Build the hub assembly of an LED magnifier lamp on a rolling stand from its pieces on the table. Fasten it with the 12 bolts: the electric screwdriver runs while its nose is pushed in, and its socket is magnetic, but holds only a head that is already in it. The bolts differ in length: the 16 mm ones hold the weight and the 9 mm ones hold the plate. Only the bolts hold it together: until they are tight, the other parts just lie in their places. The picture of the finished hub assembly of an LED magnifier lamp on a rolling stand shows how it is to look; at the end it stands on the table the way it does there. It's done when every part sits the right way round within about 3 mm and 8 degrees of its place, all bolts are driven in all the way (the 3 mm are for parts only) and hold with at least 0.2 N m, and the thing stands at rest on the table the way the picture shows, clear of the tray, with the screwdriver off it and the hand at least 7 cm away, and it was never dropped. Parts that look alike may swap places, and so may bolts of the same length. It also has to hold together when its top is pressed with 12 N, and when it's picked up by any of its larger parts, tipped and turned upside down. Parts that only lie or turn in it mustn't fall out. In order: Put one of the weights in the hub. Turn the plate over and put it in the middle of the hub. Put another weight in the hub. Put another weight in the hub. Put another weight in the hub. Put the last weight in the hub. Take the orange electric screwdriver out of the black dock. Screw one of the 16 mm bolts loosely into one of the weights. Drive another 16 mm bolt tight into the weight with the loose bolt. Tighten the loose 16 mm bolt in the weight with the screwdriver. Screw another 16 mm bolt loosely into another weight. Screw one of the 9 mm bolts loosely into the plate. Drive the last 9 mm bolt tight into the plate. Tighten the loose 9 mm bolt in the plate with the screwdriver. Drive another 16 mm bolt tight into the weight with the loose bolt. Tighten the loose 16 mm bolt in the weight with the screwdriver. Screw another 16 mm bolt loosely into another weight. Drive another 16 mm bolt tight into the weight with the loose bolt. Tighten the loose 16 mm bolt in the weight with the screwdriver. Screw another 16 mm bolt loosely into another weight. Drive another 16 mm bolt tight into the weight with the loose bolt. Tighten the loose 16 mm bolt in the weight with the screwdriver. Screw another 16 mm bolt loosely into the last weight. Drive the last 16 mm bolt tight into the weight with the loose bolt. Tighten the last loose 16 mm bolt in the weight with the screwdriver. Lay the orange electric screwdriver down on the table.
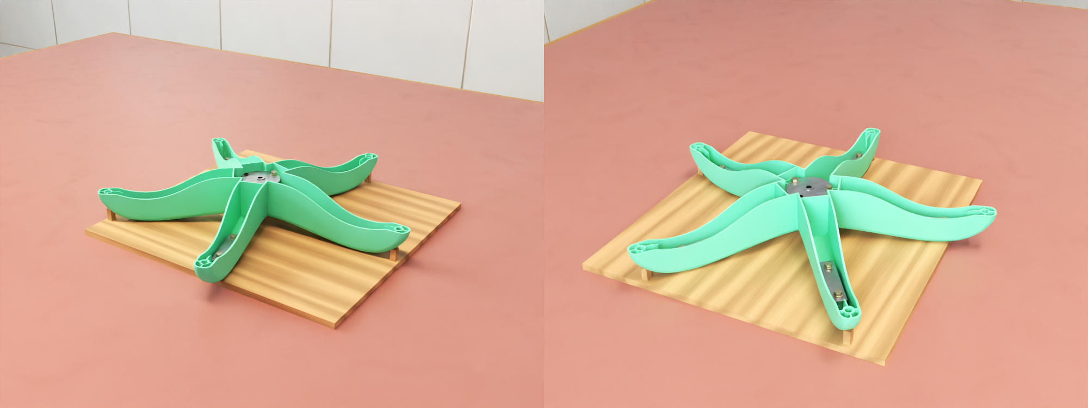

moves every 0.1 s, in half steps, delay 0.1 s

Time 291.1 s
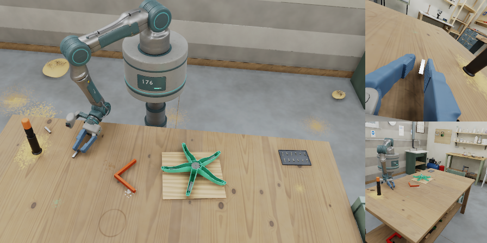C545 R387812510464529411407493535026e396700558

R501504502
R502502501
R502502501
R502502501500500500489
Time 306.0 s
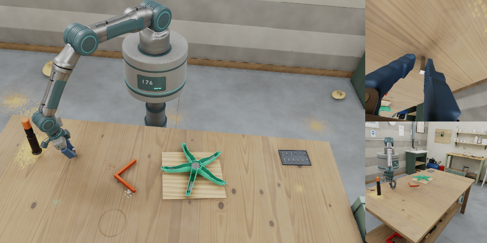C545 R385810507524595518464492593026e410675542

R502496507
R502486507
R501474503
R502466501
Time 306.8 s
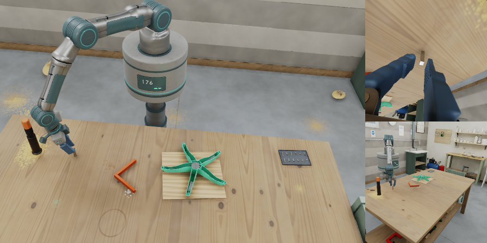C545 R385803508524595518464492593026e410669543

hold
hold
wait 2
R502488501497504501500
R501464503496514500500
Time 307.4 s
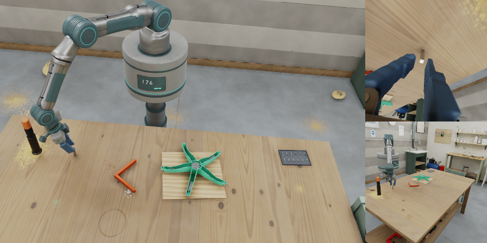C545 R385802508524595518464492593026e410667543

R501442503491526501500
R503438503491534501500
R505446504492536500500
R505454503492536498500
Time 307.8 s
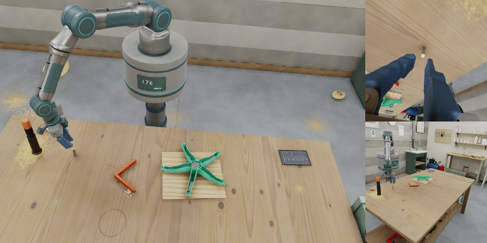C545 R385793508525596509479496598026e410657547

R503460505492536499500
R504466506494538498500
R504470506494538498500
R504476504494538498500
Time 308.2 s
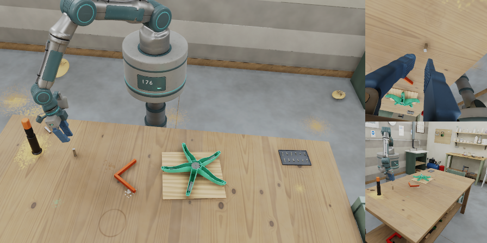C545 R386785509527596497506501600026e409647552

R506482503496538499500
R507488503495536497500
R505492505497536497500
R506496504497538497500
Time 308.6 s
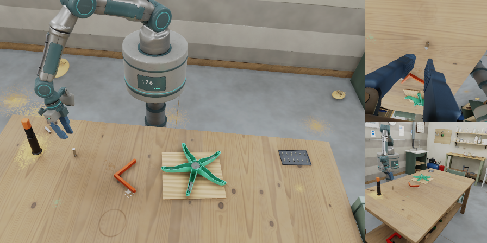C545 R386782509526596486533505594026e409641555

R505500502499538498500
R505508502499538498500
R505514501501538497500
R507520503501538497500
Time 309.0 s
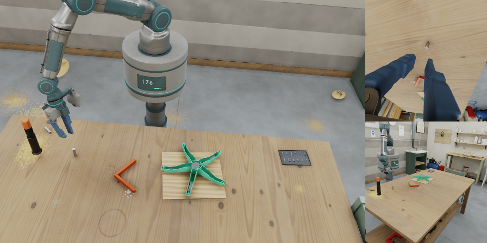C545 R387782509522595479557505582026e409639557

R508524504502536496500
R508532500502536496500
R508540500503538497500
R507546501504536498500
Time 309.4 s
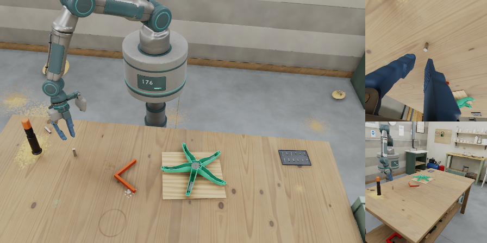C545 R388788509519595474577502564026e408642556

R506548502504532498500
R502552501504526498500
R502548501504520497500
R502528501503510499500
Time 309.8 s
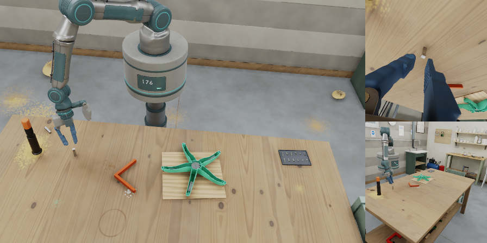C545 R389799509514595474590499544026e407650553

hold
R503496503
hold
hold
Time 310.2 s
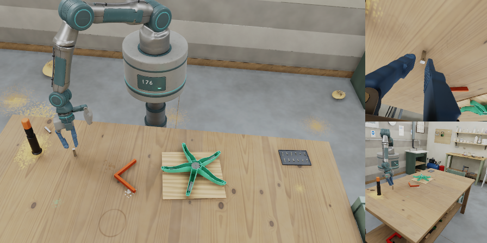C545 R389803509514596474592498540026e406653551

R502498501
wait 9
R503504503
R503510503
R503514503
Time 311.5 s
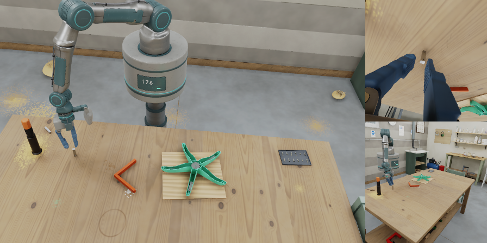C545 R389803509514596474592498540026e406653551

R501514503
R503516503
R503518503
R501520503
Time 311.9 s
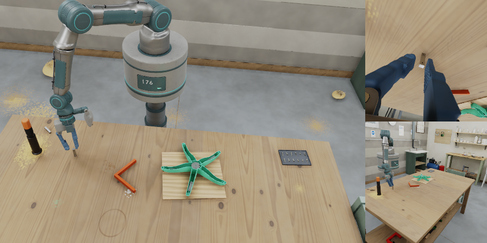C545 R389807509514596474592497540026e406657551

R501520503
R501512503
hold
hold
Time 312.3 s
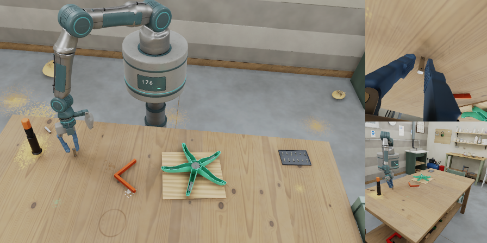C545 R389811509514596474592497540026e405660550

R504496502500502500489
hold
hold
R501498503
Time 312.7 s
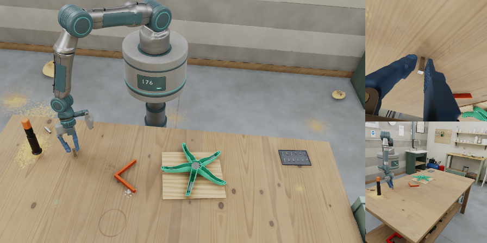C545 R389811509514596474592497539014e405660550

R501498503499500502496
hold
hold
hold
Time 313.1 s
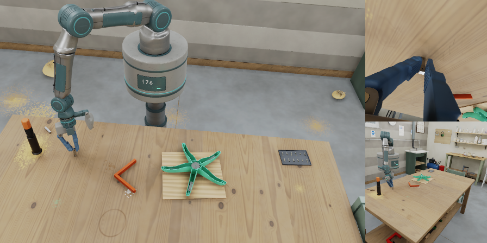C545 R389811509513596474592498539011e405660550

R504498502500500500494
R504498502500500500494
R504498502500500500495
hold
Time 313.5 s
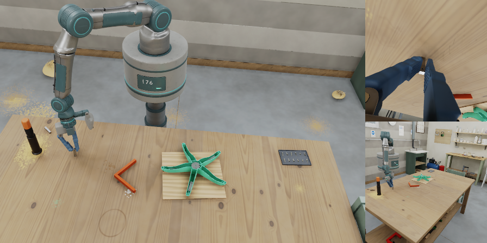C545 R389811509513596474592498539011e405660550

R503496503
R503494503
R502490501
R502486501
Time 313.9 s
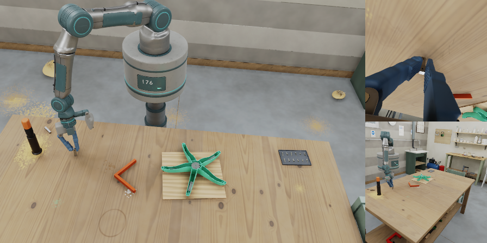C545 R389811510513596474592498539011e405660550

R504482502
R503478503
R503480503
hold
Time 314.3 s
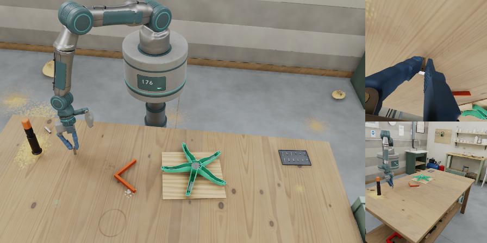C545 R389807509513596474592498539011e406657550

R502494501
hold
hold
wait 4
R504492502
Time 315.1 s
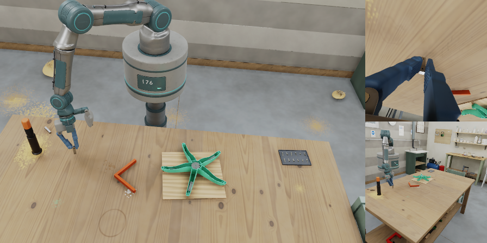C545 R389807509513596474592498539011e406656551

R508482501499502497500
R516474498500506496500
R527474498502510494500
R541476495503514493500
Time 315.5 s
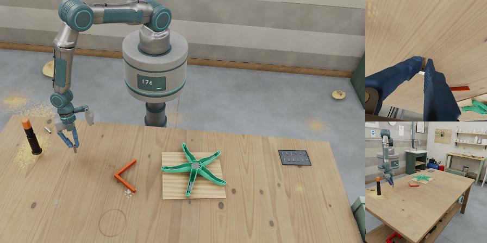C545 R391803509514595474593496536011e407654551

R554478493504520489500
R569480490507528486500
R579482486506530485500
R585484487508532483500
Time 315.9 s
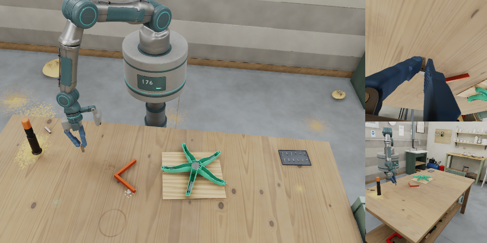C545 R402799507518595475597487520011e412649548

R587486489509532483500
R586484487508532483500
R587484484509532484500
R588482483510534484500
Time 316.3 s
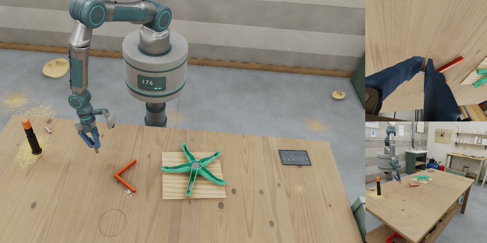C545 R420797504523595477597476496011e421645543

R591482481511534485500
R593484483510532486500
R593488485509532486500
R592490486511532487500
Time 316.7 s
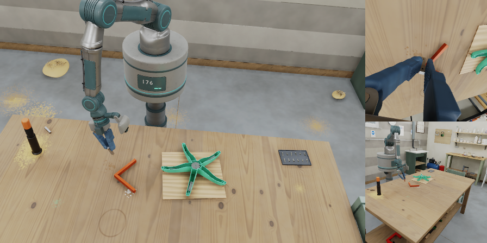C545 R438794499526594478590468471011e432642537

R592488485510532486500
R594488482510532487500
R595490482511534486500
R596492485511534487500
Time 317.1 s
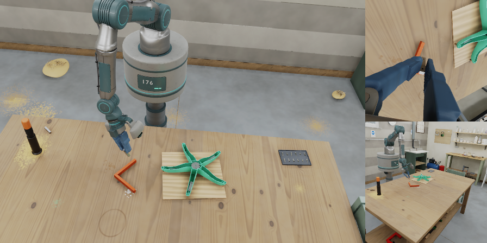C545 R457792496529593479577464448011e444640532

R596492483512534488500
R595490482511532488500
R596492482510532487500
R597492482509534489500
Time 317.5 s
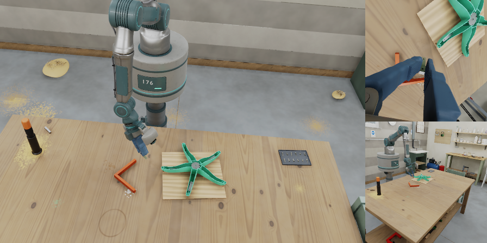C545 R477791492532592480559464428011e458639529

R596492482508534489500
R592492482509534487500
R592496482510532487500
R591496481509532487500
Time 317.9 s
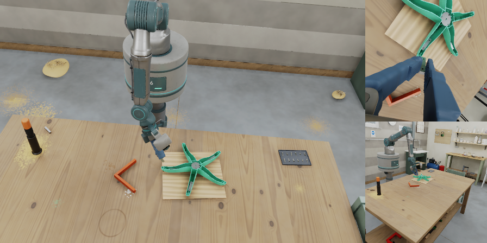C545 R496790488535591479536466413011e473639527

R592494481510534487500
R589494482510534485500
R589498483509534484500
R586500483509532486500
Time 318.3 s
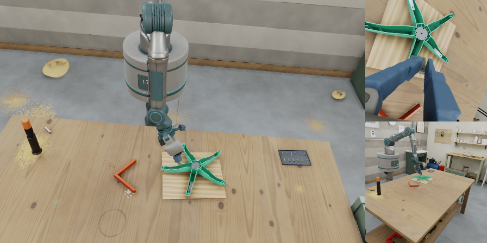C545 R515790483538590477510471405011e486640526

R585500483510532486500
R585498484509532485500
R582502486508532483500
R579502486509532482500
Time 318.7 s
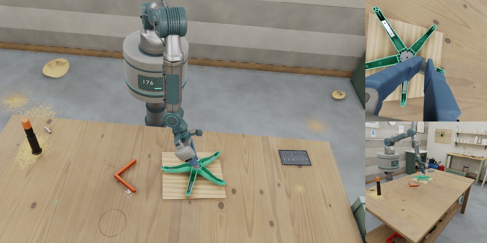C545 R531790480540588474488477403011e498643527

R576502485510532484500
R569504487509528485500
R561508489506524487500
R550512492505520488500
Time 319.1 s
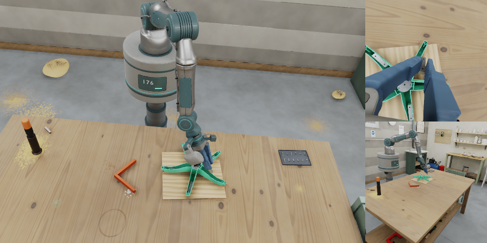C545 R549792476544585471463488408011e508648528

R536518495506514492500
R522522496502510495500
R509526501
R503522503499502498500
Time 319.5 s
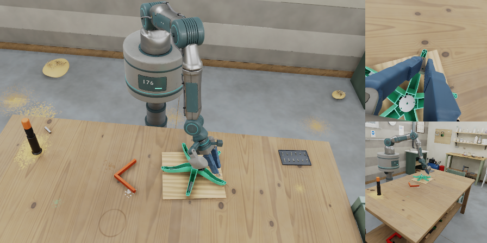C545 R556796475545584469454493412011e513653528

hold
hold
hold
hold
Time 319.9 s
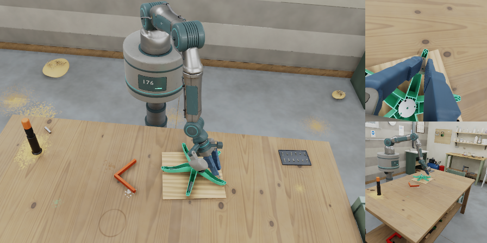C545 R556799475545583469453493412011e514656527

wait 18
R497498503
R497504503499502498500
R495512504497504497500
R495516504497504497500
R496516506497504499500
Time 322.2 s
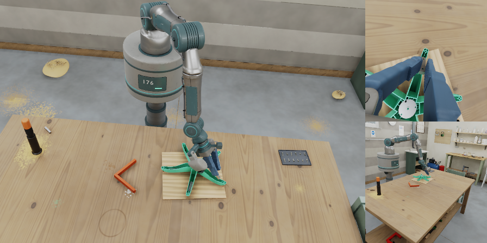C545 R556800475546583468452493413011e514658527

R497514503497504499500
R497512504
R497512504
R497510504
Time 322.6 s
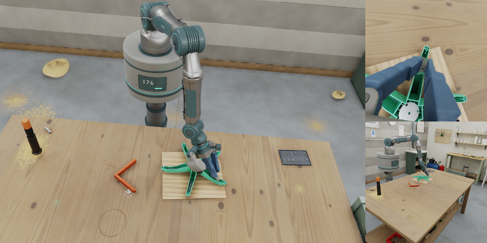C545 R556804475546582465449492414011e514661526

R499506503
R499502503
R499502503
R498502501500500500508
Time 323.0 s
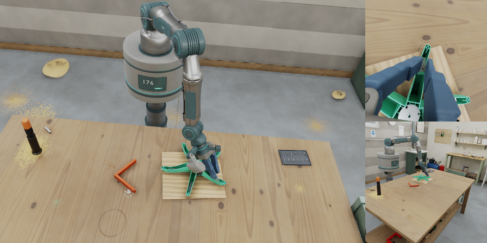C545 R556807475546582465449492414011e515663526

hold
R499498503500500500515
R499498503500500500504
hold
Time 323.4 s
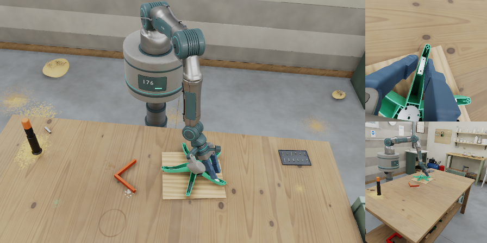C545 R556807475546582465449492414025e515664525

hold
hold
hold
hold
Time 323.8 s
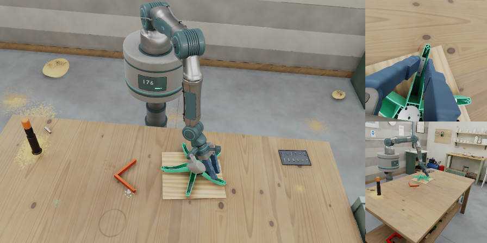C545 R556807475545582465449492414015e515664525

R499492503
R497484504500500500511
R495472504
R492466506
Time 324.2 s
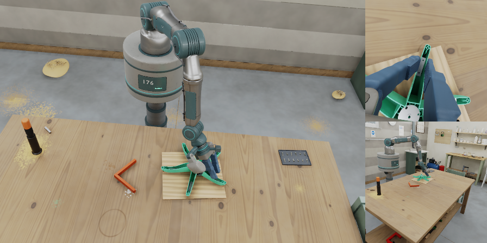C545 R556806475545582465449492414015e515663526

R489464510
R485468511
R489478510
R494490505
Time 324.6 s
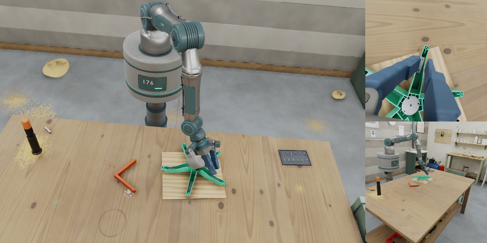C545 R554800477545582465449492414015e513656527

hold
hold
hold
hold
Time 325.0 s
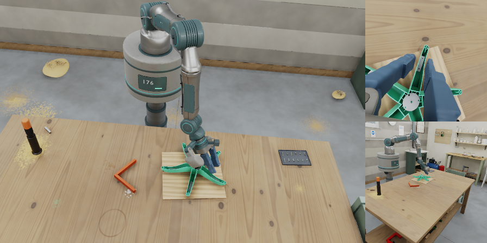C545 R553799477545582465449492414026e513655527

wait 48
R499492503
R499482503
R498474501
R499472503
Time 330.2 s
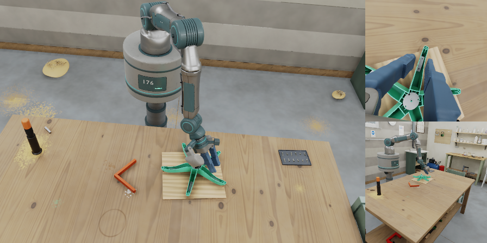C545 R553797477545582465449492414026e513654527

R501478502
R501488502
hold
hold
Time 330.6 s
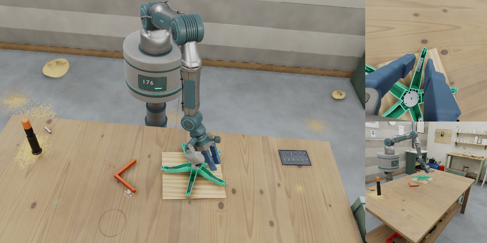C545 R554794477545582465449492414026e512651528

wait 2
R497496504 B500498500
B500490500
B499479500
B498466500
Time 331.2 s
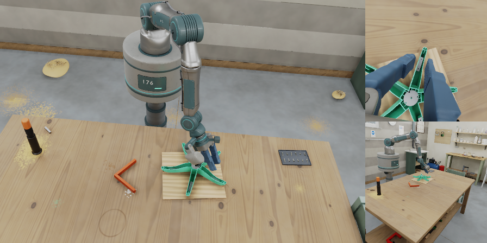C545 R552794477545582465449492414026e511651529

B497455500
B497446500
B497439500
R501498502 B497434500
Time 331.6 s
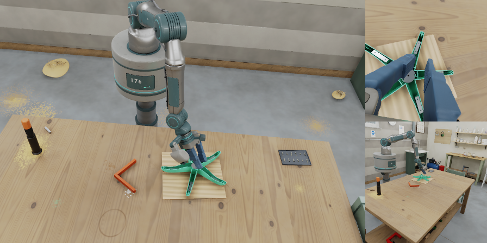C545 R538794479545582465449492414026e493650530

B497431500
B497431500
B497433500
B497438500
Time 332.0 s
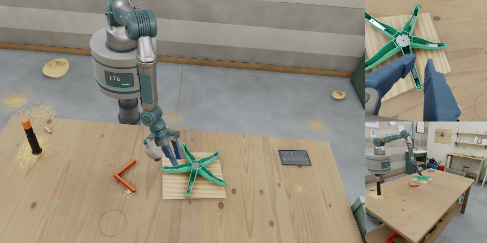C545 R511794481545582465449492414026e466651533

B497445500
B498454500
B498464499
B499476499
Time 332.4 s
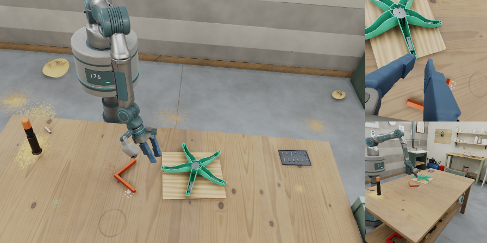C545 R484794484546582465450492414026e443651536

B499488500
hold
hold
hold
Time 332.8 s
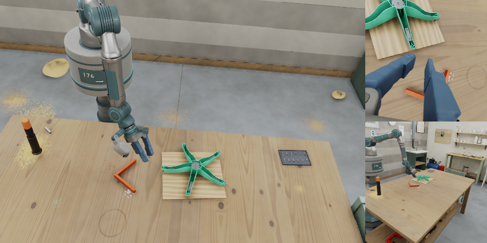C545 R477794485546582465449492414026e436651536

hold
hold
hold
hold
